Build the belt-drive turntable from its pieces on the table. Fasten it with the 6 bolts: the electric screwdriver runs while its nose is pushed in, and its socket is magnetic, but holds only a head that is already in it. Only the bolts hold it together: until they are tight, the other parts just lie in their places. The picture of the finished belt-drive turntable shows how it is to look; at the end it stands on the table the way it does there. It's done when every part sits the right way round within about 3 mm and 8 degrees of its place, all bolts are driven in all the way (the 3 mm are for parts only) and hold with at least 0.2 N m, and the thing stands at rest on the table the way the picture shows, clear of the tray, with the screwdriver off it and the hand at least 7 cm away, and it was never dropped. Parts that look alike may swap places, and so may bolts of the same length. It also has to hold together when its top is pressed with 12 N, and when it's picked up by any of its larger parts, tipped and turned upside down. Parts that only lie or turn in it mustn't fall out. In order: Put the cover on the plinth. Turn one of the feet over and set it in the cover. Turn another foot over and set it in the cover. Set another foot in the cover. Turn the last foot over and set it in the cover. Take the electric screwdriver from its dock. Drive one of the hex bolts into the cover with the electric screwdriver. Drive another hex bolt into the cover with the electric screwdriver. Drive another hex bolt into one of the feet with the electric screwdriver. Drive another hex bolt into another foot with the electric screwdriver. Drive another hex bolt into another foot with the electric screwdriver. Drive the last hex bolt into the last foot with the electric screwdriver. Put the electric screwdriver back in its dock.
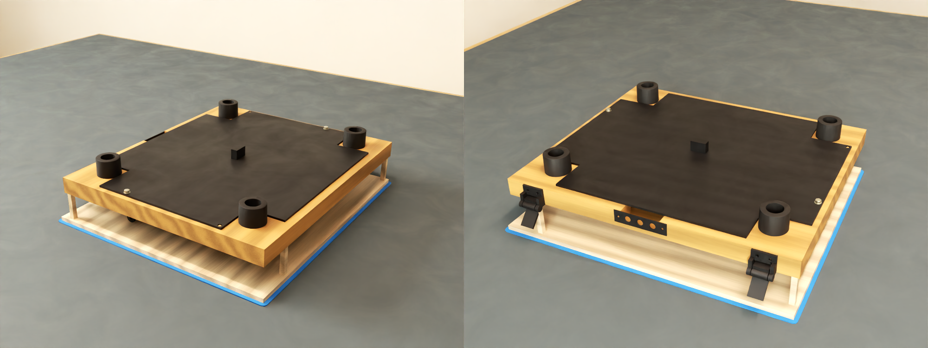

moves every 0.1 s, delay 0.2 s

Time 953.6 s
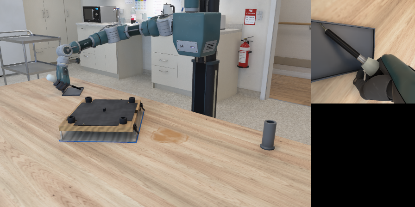C519 R369614641441580503560547435000t534561606i520538567m505537567r491533562l478532559e442544703

R513499493499489500500t501506494m500508494
R514498493499489500500
R515498494500490500500t502510491e499498499
R514498495500490499500t502512490
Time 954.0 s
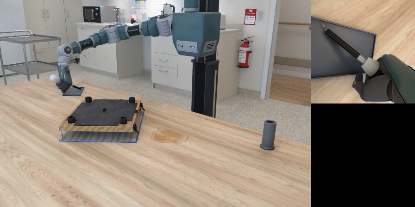C519 R372614638441580494569547445000t533557609i520538567m505537567r490533563l478532559e442544703

R512499498499492499500t502513489r499509492
R510499503499494499500t502513488
R508499508r500509492
R506499510t502512487
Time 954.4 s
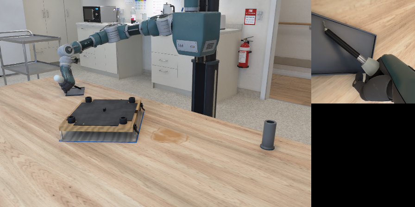C519 R376614636442580486576547454000t533560607i520538567m505537567r490533563l478532559e443543704

Rt502513486
Rt502513485
Rt502513486r499509493
Rt501512486
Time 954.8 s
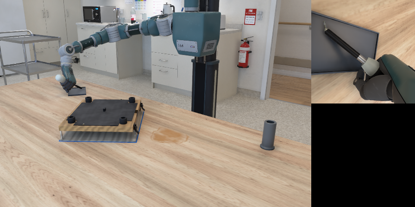C519 R376614638442580486576547454000t534564603i520538566m505537567r491533563l478532559e443543705

Rt500504496
Rt498498503
Rt498497504
R501498500t498498503
